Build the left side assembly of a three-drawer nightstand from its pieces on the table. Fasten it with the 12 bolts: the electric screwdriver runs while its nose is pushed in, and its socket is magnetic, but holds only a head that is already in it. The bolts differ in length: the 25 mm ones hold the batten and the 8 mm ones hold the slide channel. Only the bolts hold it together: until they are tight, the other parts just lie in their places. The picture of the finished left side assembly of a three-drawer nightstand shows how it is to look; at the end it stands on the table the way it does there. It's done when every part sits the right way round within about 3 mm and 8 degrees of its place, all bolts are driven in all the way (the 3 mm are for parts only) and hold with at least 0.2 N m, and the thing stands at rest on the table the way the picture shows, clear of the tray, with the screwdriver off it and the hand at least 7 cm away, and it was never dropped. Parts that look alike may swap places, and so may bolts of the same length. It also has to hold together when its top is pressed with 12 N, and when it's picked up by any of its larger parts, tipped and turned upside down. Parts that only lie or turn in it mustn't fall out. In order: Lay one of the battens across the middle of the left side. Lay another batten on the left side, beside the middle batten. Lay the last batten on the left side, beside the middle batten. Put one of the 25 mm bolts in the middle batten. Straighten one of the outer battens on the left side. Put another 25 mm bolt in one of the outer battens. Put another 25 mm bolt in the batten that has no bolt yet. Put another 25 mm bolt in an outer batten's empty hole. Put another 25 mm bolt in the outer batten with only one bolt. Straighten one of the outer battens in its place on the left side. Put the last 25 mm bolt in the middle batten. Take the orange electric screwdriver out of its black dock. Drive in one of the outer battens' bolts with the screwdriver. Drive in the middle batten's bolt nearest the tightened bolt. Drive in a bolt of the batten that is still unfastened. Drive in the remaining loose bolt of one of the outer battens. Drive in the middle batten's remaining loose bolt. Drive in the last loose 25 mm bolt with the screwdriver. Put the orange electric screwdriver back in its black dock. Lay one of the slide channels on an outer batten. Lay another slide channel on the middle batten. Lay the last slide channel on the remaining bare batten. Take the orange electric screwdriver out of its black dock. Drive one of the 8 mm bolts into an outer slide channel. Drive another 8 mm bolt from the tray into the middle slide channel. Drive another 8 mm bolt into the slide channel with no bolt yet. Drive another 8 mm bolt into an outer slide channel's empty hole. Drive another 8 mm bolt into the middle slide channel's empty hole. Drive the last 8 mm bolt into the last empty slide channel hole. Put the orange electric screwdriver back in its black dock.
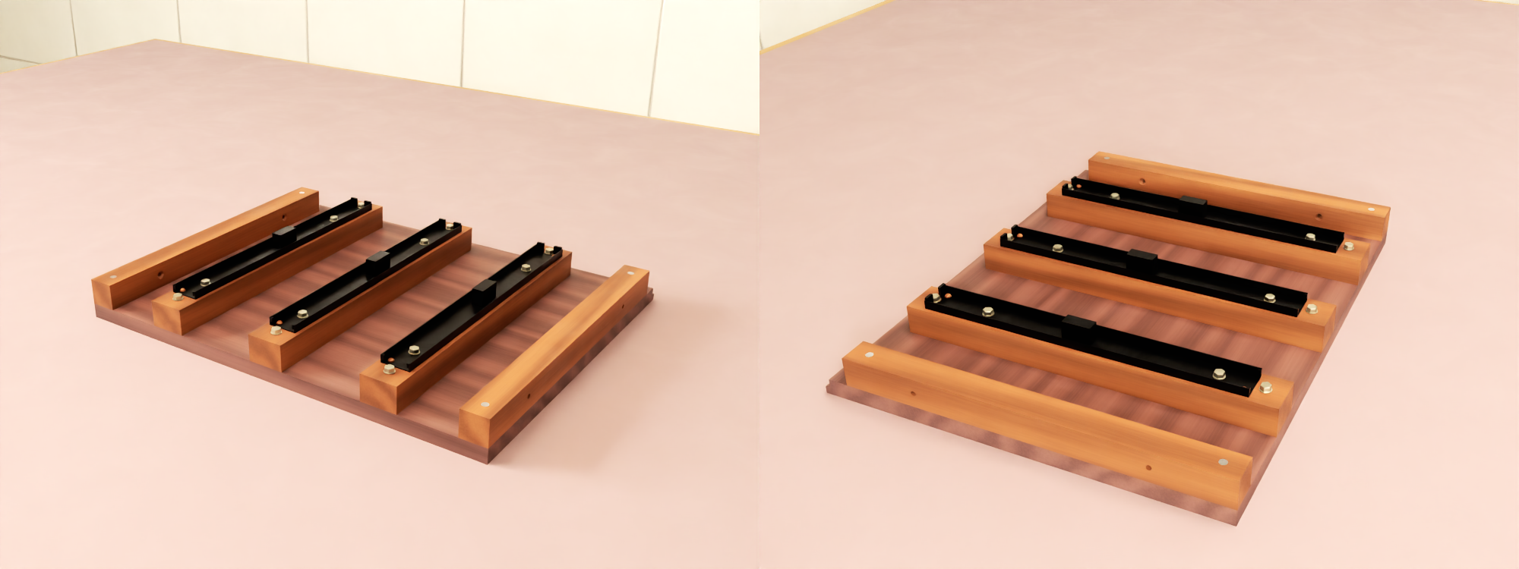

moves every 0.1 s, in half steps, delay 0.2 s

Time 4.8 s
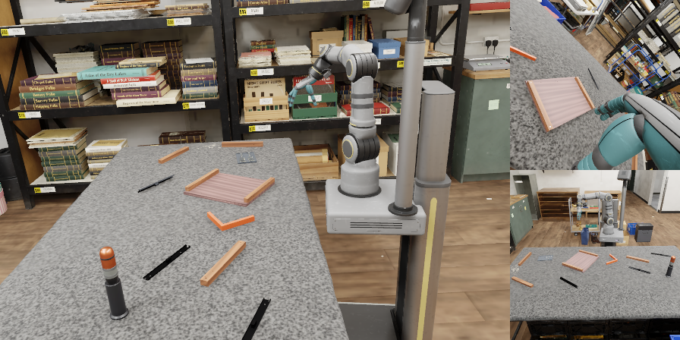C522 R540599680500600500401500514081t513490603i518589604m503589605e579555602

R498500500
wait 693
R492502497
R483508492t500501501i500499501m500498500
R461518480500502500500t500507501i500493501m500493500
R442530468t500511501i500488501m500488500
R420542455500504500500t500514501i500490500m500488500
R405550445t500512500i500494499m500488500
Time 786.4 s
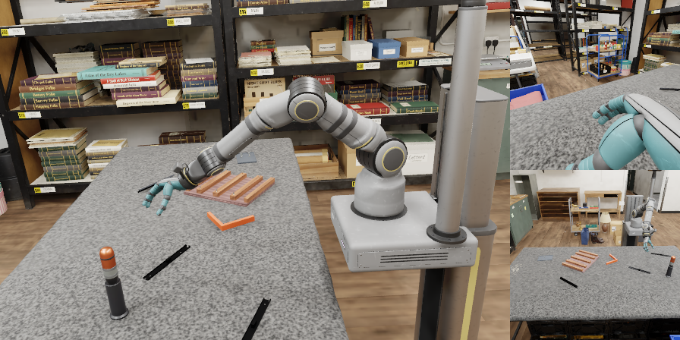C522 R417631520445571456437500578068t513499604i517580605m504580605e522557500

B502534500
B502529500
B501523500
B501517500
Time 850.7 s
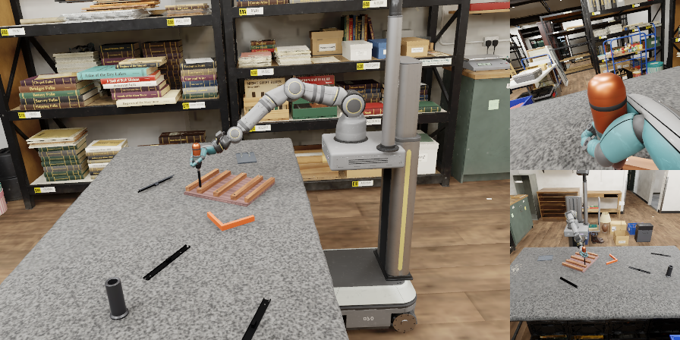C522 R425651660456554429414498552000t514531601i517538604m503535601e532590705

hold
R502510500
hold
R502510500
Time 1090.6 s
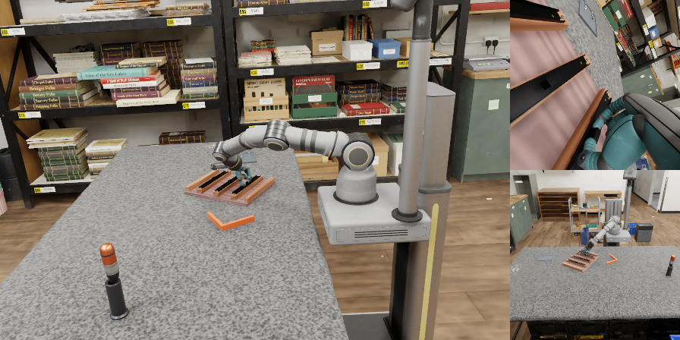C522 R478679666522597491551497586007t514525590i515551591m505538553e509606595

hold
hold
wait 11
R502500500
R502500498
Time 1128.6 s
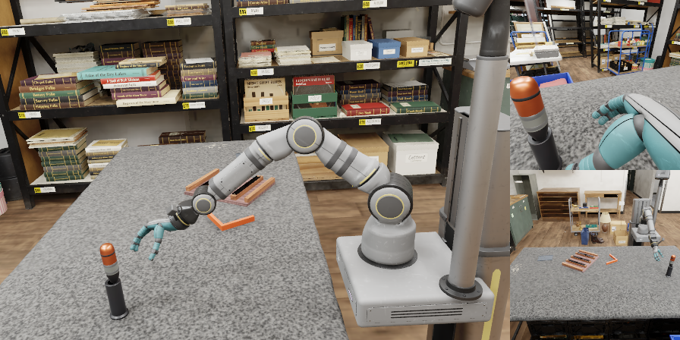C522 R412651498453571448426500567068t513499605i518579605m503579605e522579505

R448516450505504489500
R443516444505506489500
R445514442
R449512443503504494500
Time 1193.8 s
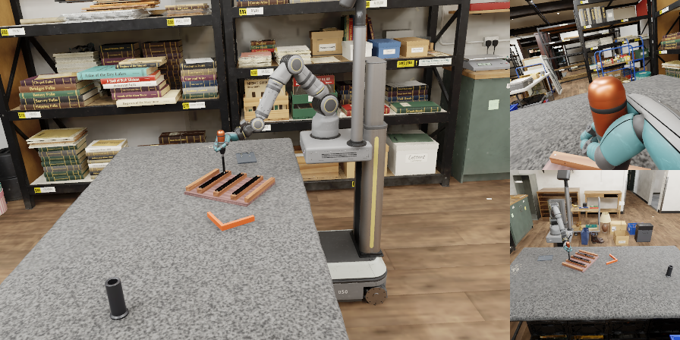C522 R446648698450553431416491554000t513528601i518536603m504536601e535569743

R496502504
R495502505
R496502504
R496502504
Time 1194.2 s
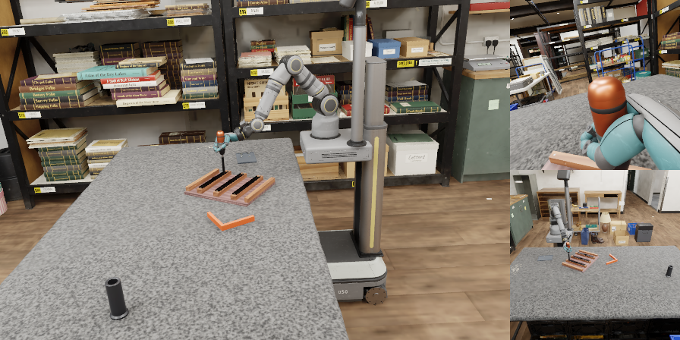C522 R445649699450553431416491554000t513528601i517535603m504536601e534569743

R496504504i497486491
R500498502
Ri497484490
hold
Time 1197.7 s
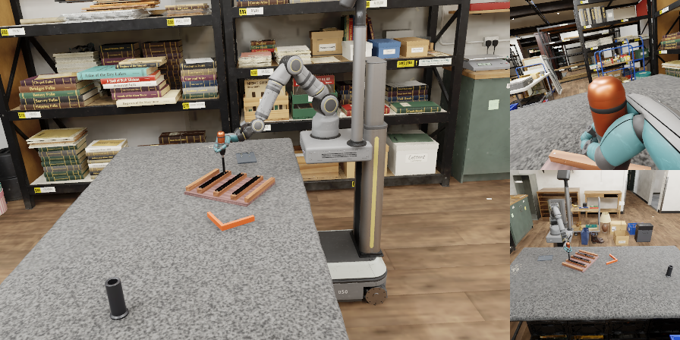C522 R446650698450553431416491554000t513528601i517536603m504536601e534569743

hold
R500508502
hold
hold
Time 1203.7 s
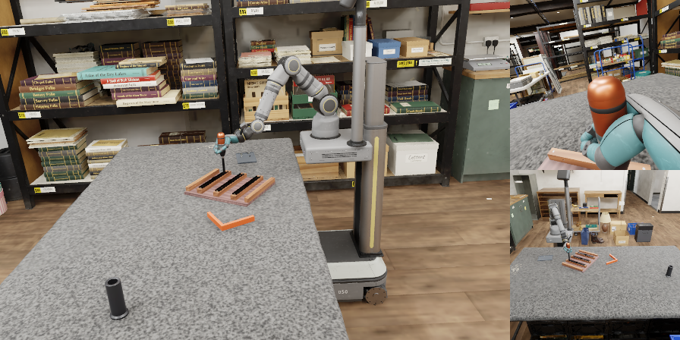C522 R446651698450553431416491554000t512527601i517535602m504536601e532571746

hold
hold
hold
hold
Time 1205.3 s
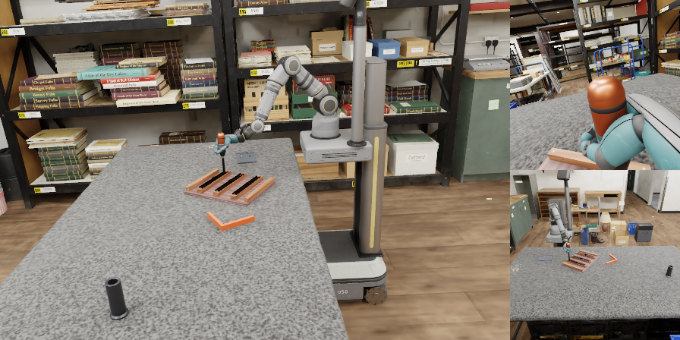C522 R446651698450553431416491554000t512527601i517535602m504536601e532571746

hold
hold
hold
hold
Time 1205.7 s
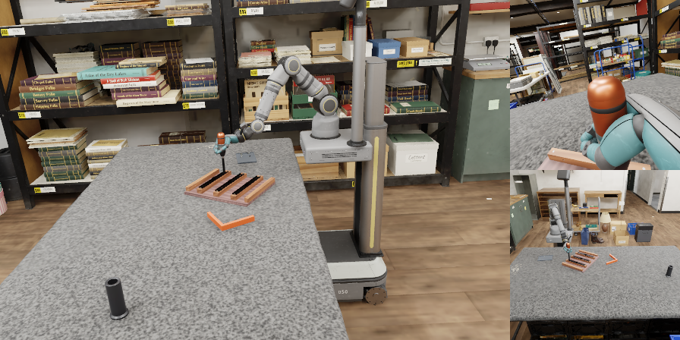C522 R446651698450553431416491554000t512527601i517534602m504536601e532571746

hold
hold
hold
hold
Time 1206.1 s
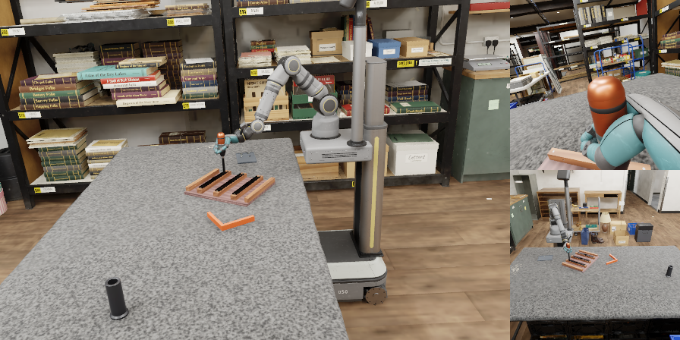C522 R446651698450553431416491554000t512527601i517534602m504536601e532571746

hold
hold
R500504500
R500502500
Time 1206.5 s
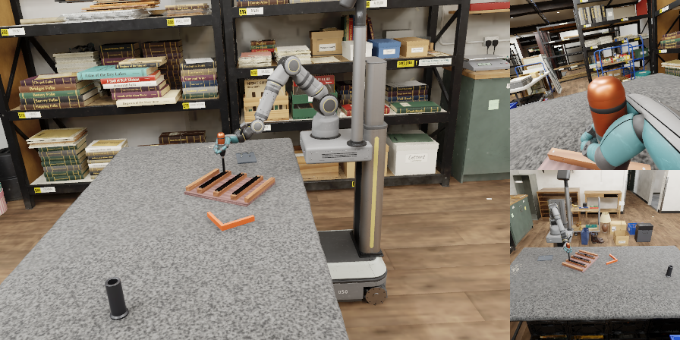C522 R446651698450553431416491554000t512527601i517534602m504536601e532571746

R502496500
R502488500
R502478502
R499470508502500498500
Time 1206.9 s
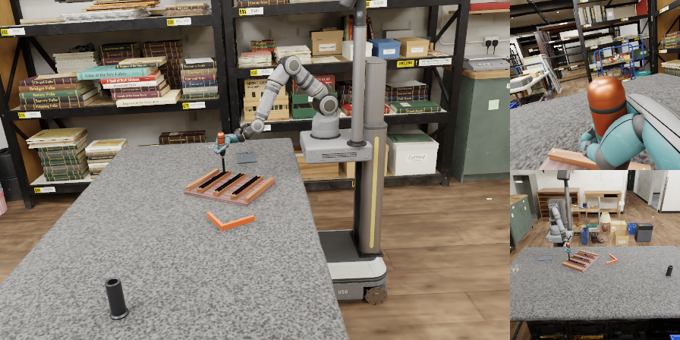C522 R446650698450553431416491554000t512527601i517534602m504536601e532570746

R497460523505500493500t502510498
R495466543511500487500
R490480566516500478500
R488498586521502469500
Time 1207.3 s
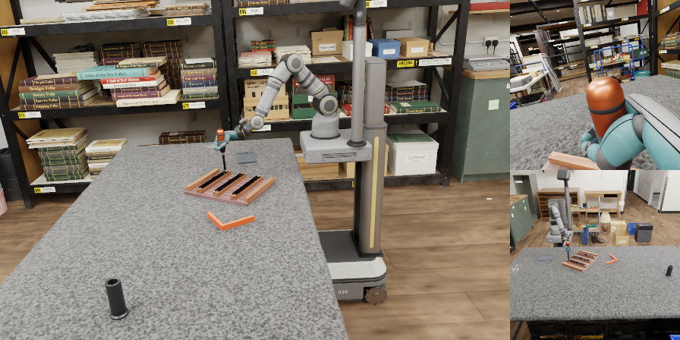C522 R446646700451555432416492554000t511527601i517534602m504536601e534568747

R486516604524502463500t502511497
R487528612523504457500
R486534618523504455500
R486534618521506451500
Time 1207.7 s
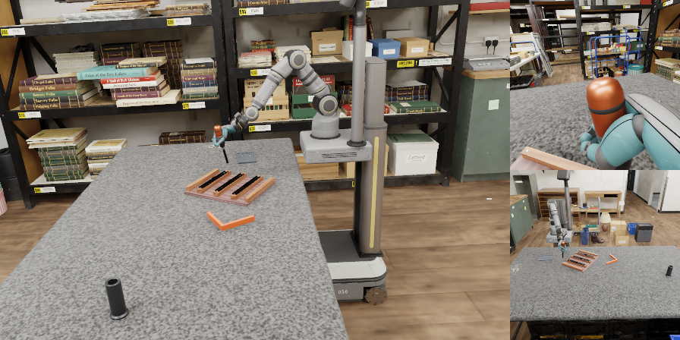C522 R444647713461569439416499554000t511527601i517534602m504536601e539564750

R487532616517508452500
R485530614515510452500
R485530612512512450500
R483532611510512450500
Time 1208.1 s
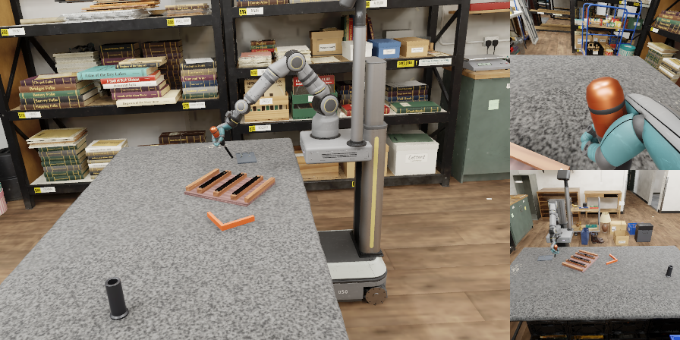C522 R442653731478582448419515557000t511527601i517534602m504536601e538565747

R482534609508514449500
R482534609504516451500
R484536607502518451500
R488540604500518452500
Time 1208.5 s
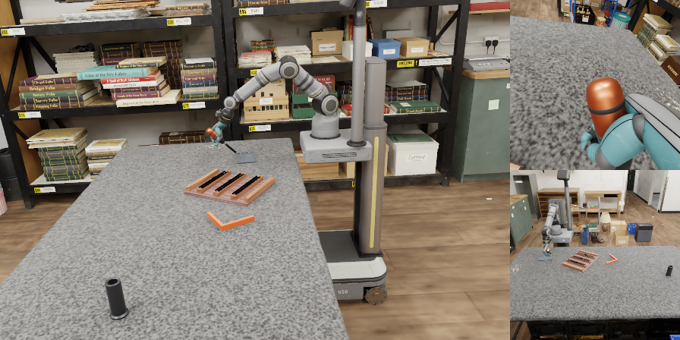C522 R440659748498588453430532563000t511527601i517534602m504536601e531572744

R491546598499518456500
R494552585497516460500
R496558569497514470500
R496558549497510478500
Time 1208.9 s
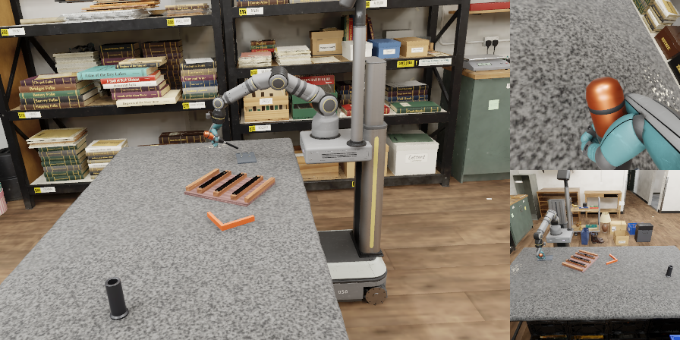C522 R438665764516586452447548569000t511527601i517534602m504536601e520584749

R498550530
R498538516
R499522506
hold
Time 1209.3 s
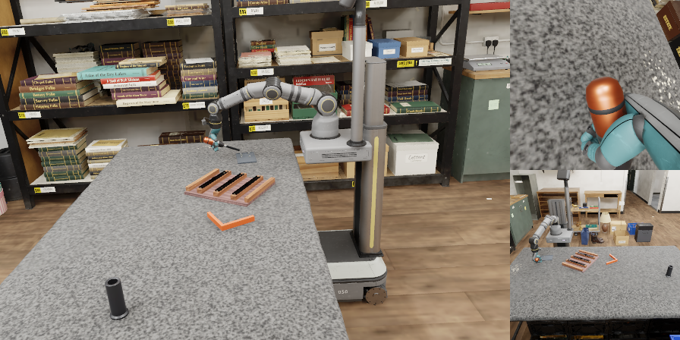C522 R438674772524583450457555571000t511527601i517534602m504536601e513597756

hold
Rt503510497
hold
hold
hold
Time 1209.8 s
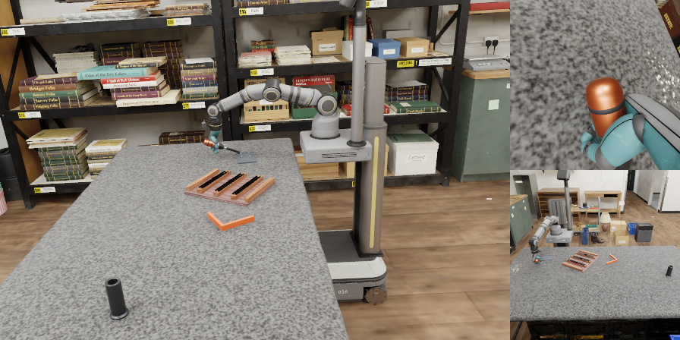C522 R438676772524583450457555571000t512528601i517534602m504536601e512599757

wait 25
R500498500
R500502496
R497506494
R497512490
R497514490
R499516492
R502512496
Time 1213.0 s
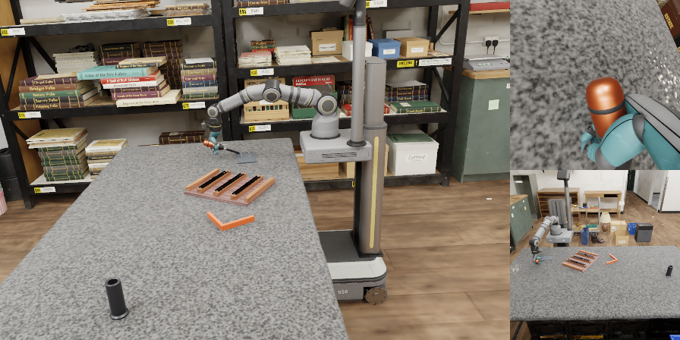C522 R437677771524583450457555571000t512528601i517534602m504536601e512600757

R502508500
R502504502
hold
hold
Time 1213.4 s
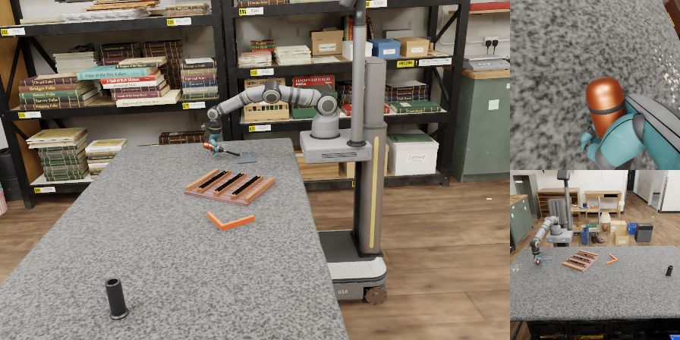C522 R437680770524583450457555571000t512528601i517534602m504536601e511601756

hold
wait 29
R502496502
R506496501
R508496503
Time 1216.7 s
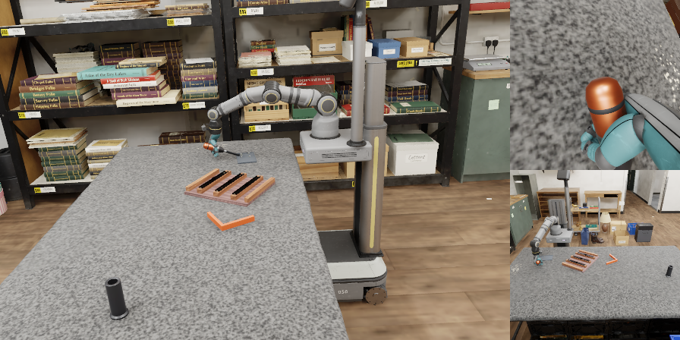C522 R437680770524583450457555571000t512528601i517534602m504536601e511601756

R510498503
R512498503
R514498502
R516496502
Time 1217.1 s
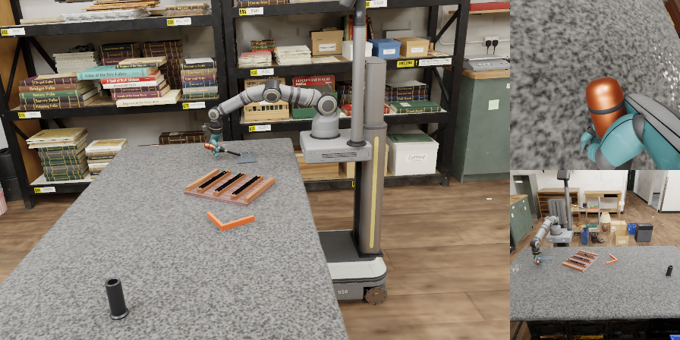C522 R439680771524583450457555571000t512528601i517534602m504536601e512600756

R516496502
R516496502
R516496502
R514498502
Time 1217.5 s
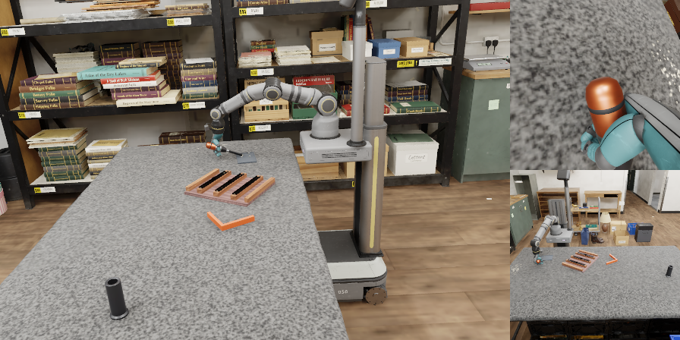C522 R441680771523583450457555571000t512528601i517534602m504536601e513597755

R514498502
R514498502
R517498504
R517498504
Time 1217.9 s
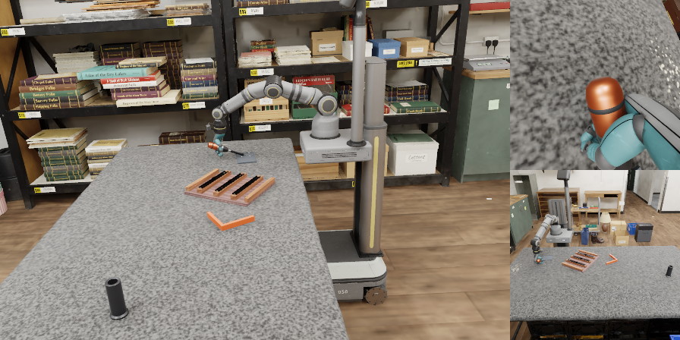C522 R443680771523583450457555571000t512528601i517534602m504536601e514595754

R517498504
R517498504
R515498504
R514496502
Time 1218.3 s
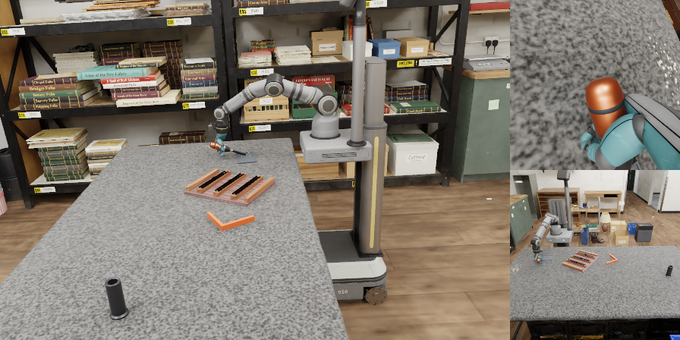C522 R446680771523583450457555571000t512528601i517534602m504536601e515592754

R514498502
R514498502
R512498503
R510496503
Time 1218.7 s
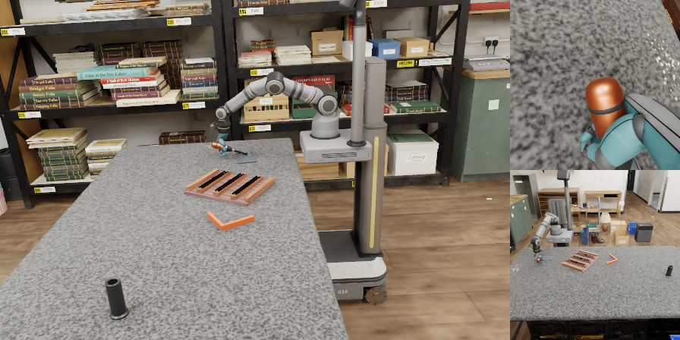C522 R448680772523583450457555571000t512528601i517534602m504536601e516590754

hold
R506496501
R506496501
R508496501
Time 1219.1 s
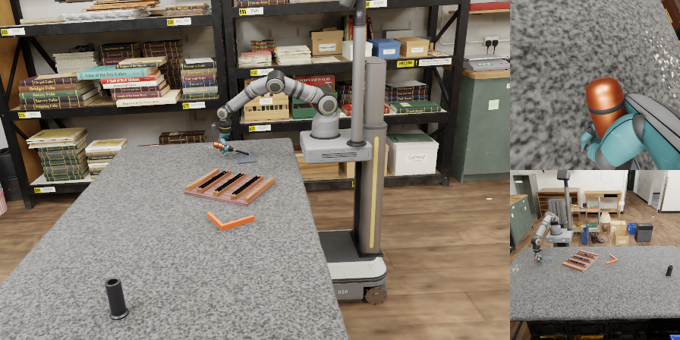C522 R450680772523583450457555571000t512528601i517534602m504536601e516589753

R508498503
R508498503
R506498503
R506498503
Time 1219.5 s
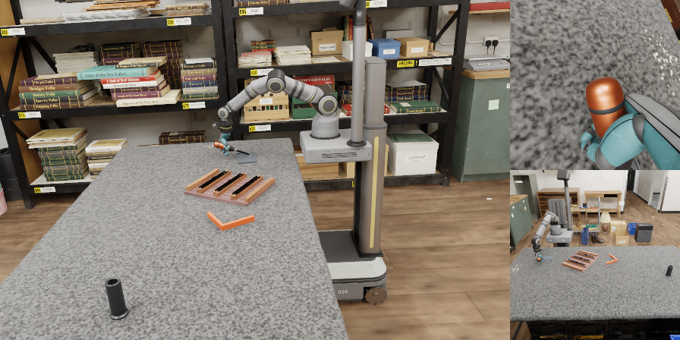C522 R451680772523583450457555571000t512528601i517534602m504536601e517588753

R506500503
R506500501
R506498501
R506496501i498486492
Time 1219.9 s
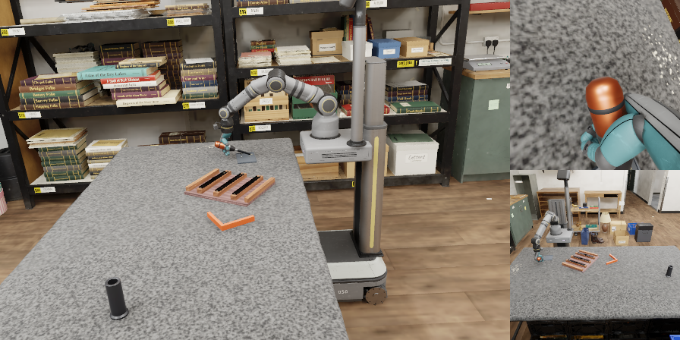C522 R452680772524583450457555571000t512528601i517534602m504536601e517587753

R506496503
R506498503
R506498501
R506498501
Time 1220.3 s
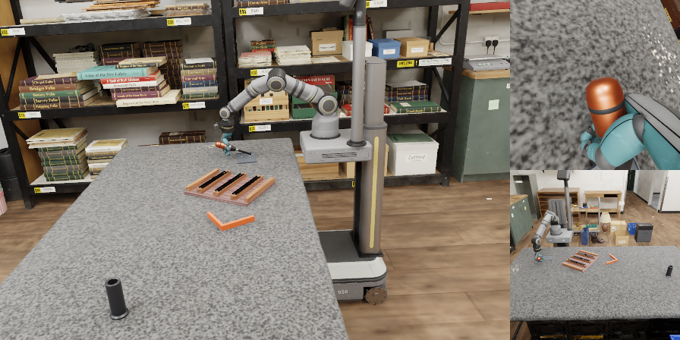C522 R453680772523583450457555571000t512528601i517536603m504536601e518586753

R506498501
R506496501
R506496501
R506496501
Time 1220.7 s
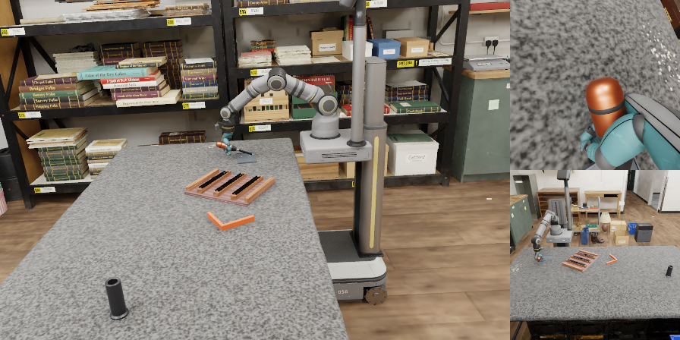C522 R454680772523583450457555571000t512528601i517535603m504536601e518586753

R506498503
R500498502
hold
hold
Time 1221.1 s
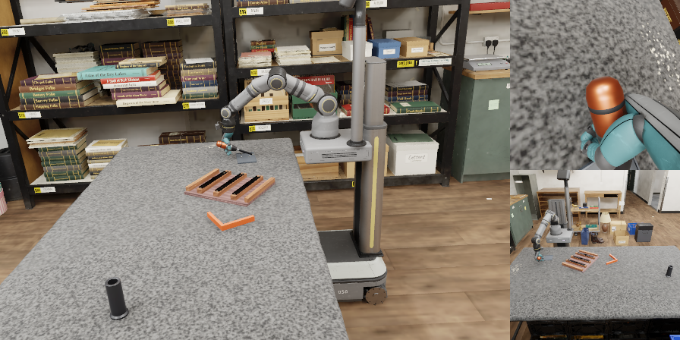C522 R454680772524583450457555571000t512528601i517535603m504536601e518585753

hold
hold
hold
hold
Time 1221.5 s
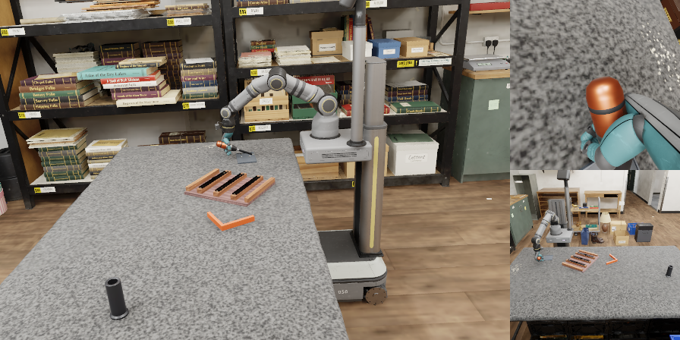C522 R454680773524583450457555571000t512528601i517535603m504536601e518585753

hold
Rt502509498
hold
hold
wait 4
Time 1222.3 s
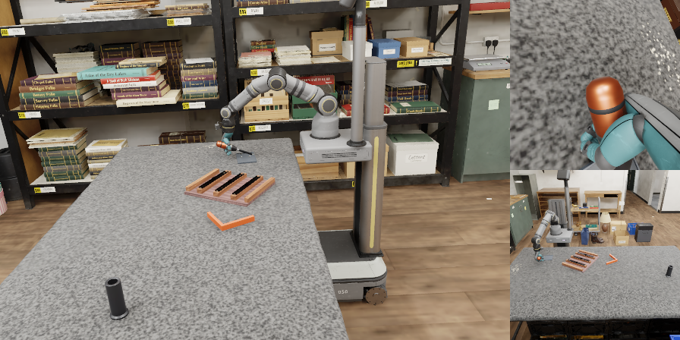C522 R454680773524583450457555571000t512527601i517535603m504536601e518585753

hold
hold
hold
hold
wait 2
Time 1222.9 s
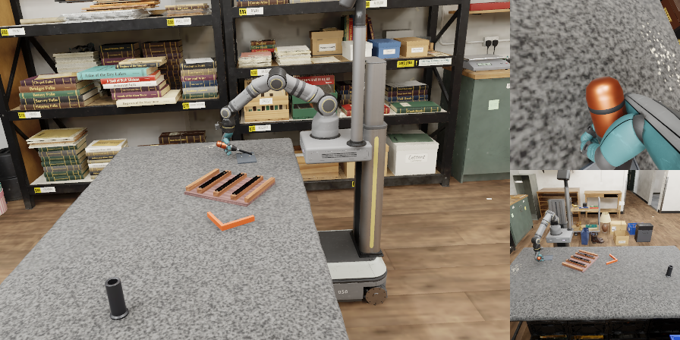C522 R454680773524583450457555571000t512527601i517535602m504536601e518585753

hold
hold
hold
hold
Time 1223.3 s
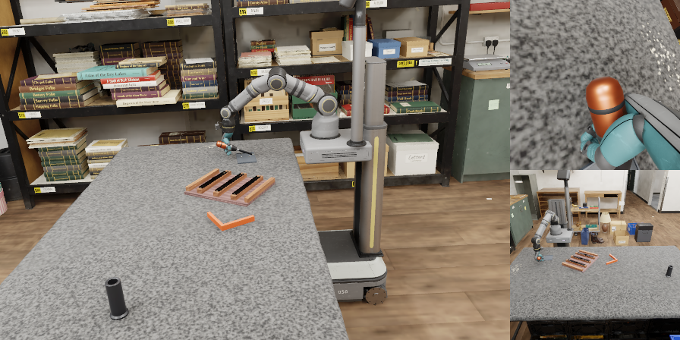C522 R454680773524583450457555571000t512527601i517534602m504536601e518585753

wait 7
R500498500
R498496500
R496494500
R494490501
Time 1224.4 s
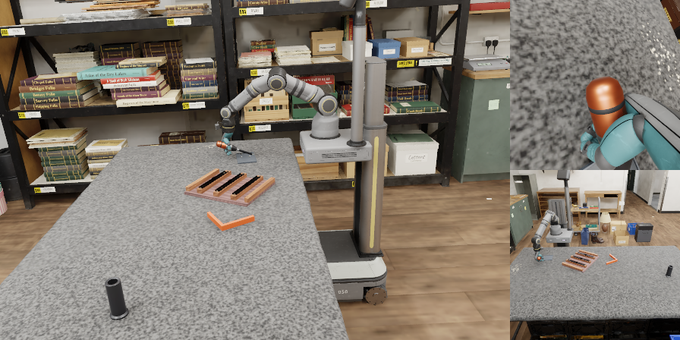C522 R454680772524583450457555571000t512527601i517534602m504536601e518585753

R494486501
R494480503
R497476508
R500472516
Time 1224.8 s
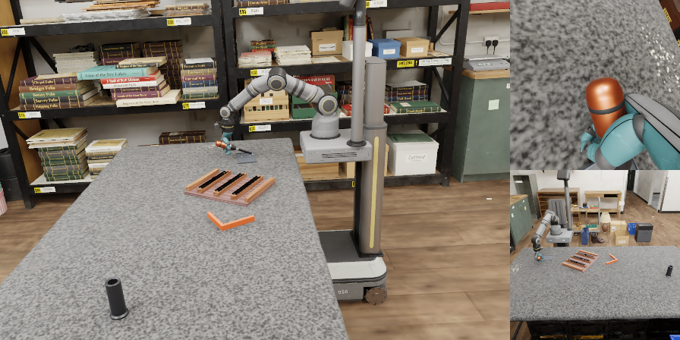C522 R453679772524583450457555571000t512527601i517534602m504536601e518586753

R507472525
R509474529
R511480527
R507486521
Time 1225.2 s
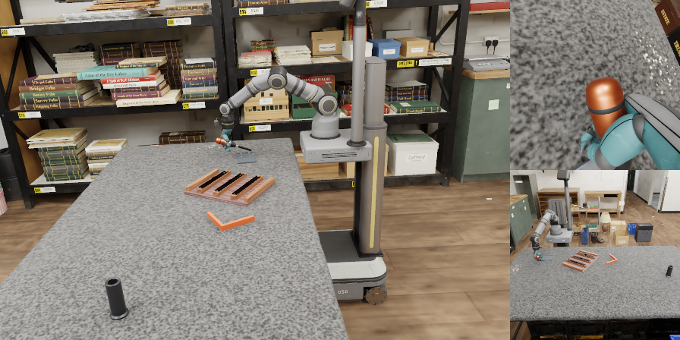C522 R453675775523583450457555571000t512527601i517534602m504536601e519584754

R504490514
hold
hold
hold
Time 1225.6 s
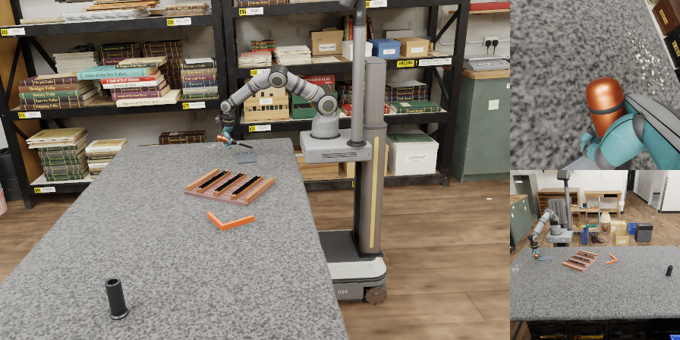C522 R454673778523583450457555571000t512527601i517534602m504536601e520583755

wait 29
R500492500
R502486500
R504478500500494500500
R506472499500486500500
R512474499500474498500
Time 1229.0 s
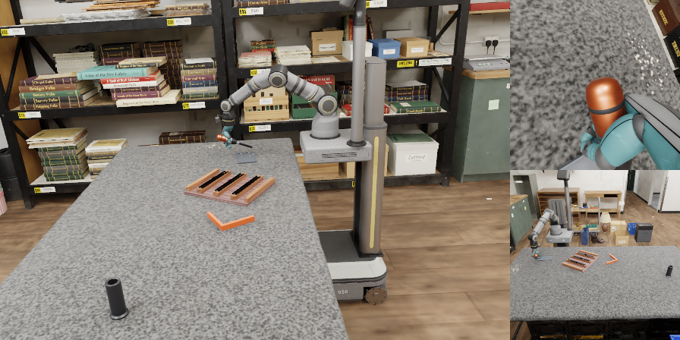C522 R454672778523583450457555571000t512527601i517534602m504536601e520582755

R516480500500464498500
R520488500500456498500t502510497
R522494499500450500500
R522496497500448500500
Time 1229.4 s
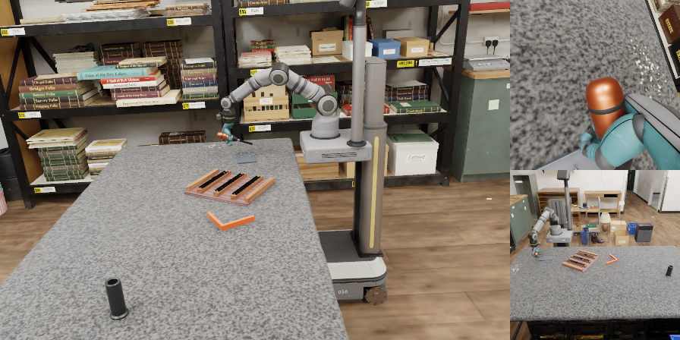C522 R456669778529583453450555566000t512527601i517534602m504536601e522580756

R524498497500448500500
R524498497500448500500
R522498497500448500500
R524498499500448500500
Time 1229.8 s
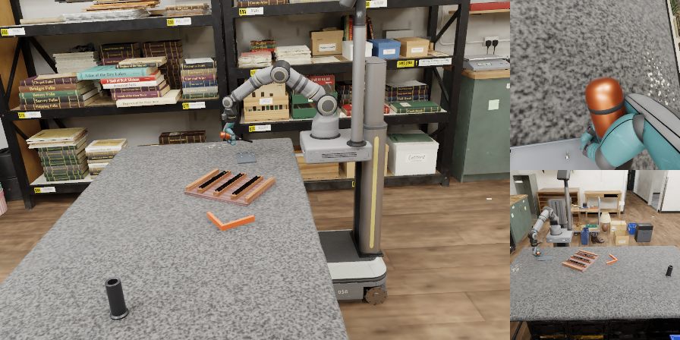C522 R460668778541583462434556550000t512527601i517534602m504536601e523578758

R524498497500448500500
R524498497500448500500
R526498497500448498500
R524496497500448500500
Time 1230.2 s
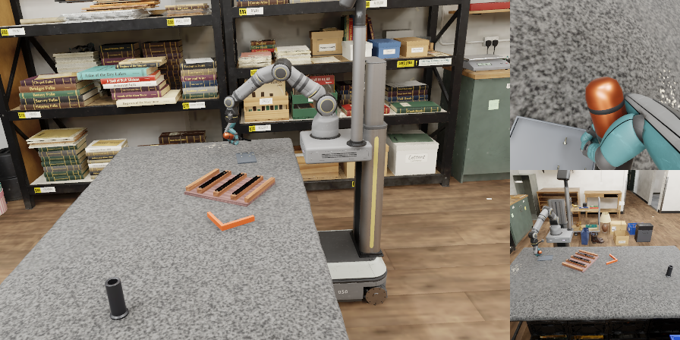C522 R463668778550583475422555529000t512527601i517534602m504536601e525576760

R526496497500448500500
R526498497500448500500
R528498497500448500500
R526498497500448500500
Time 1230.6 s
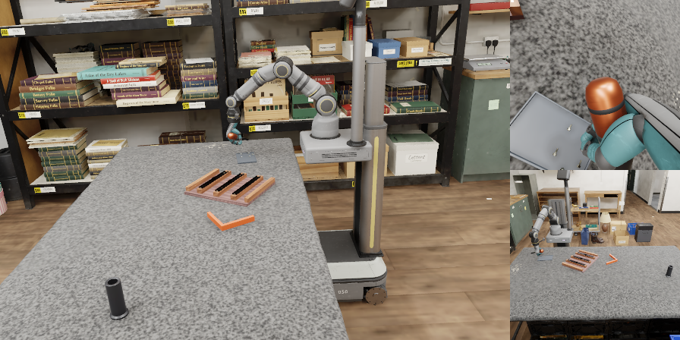C522 R467668778555583490417556506000t512527601i517534602m504536601e527574761

R526498497500448500500
R526496495500448500500
R526498495500448500500
R526498495500448500500
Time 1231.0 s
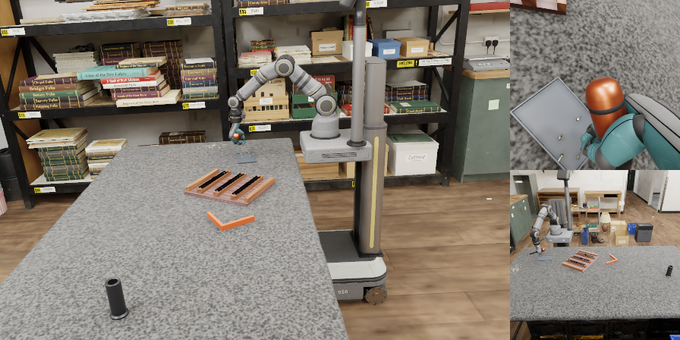C522 R471668777555583506419555483000t512527601i517534602m504536601e529572763

R526498497500446500500
R526498497502448500500
R528500497502448500500
R528498497500448500500
